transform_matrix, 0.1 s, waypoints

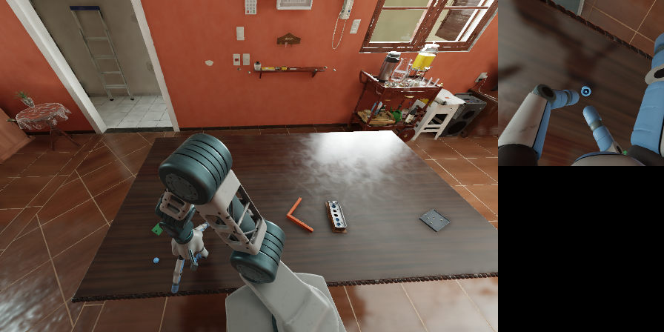R 334 306 59, 1 1 -100, 47 89 1, 17, tips 0 -18 157, 124 0 138, 0 18 158, -124 0 138. Base. Head -11 44. Camera 21 148 807, 70 -13 -70, -19 -98 0
matrix: -0.885 0.465 0.008 0.334 0.465 0.885 0.011 0.306 -0.002 0.014 -1.000 0.059; gripper: 0.017; thumb: 0.000 -0.018 0.157; index: 0.124 0.000 0.138; middle: 0.000 0.018 0.158; ring: -0.124 0.000 0.138
base: 0.000 0.000 0.000
head: -0.187 0.771

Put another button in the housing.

matrix: -0.883 0.470 0.001 0.330 0.470 0.883 0.006 0.313 0.001 0.006 -1.000 0.043; gripper: 0.018
